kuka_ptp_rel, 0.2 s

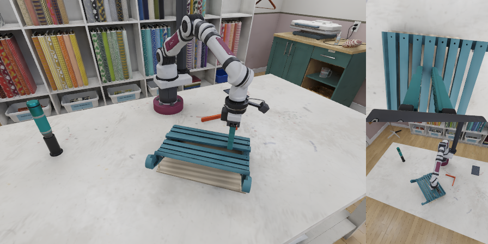R joints -3 51 65 -20 74 113, 519 35 118, 1 2 -100, 75 -66 0, 18. Camera 926 -336 564, -75 35 -56, 42 91 0

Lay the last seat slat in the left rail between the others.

PTP_REL {A1 0.02, A2 0.51, A3 0.29, A4 0.34, A5 -0.98, A6 0.30}
GRIP(0.0)
